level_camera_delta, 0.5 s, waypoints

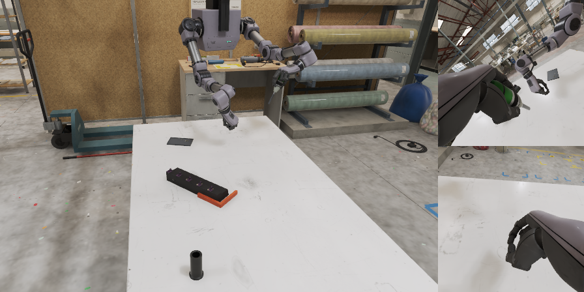R 69 712 1658, -24 88 42, 93 33 -16, 0, tips 15 40 108, 21 51 110, 5 44 67, -12 41 59, -27 39 54. L 334 452 1654, -36 92 -14, 85 38 36, 28, tips 14 -25 124, 22 -68 125, 5 -68 125, -12 -43 56, -28 -40 51. Base. Camera 831, 1 45 89, 100 -2 0

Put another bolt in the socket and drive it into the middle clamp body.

R537485494490468473501t501503498i500497498m500500500r500500501l500500500 L500499500500500500486t504466487i499520494m500519492r500501500l501501501 B500500500
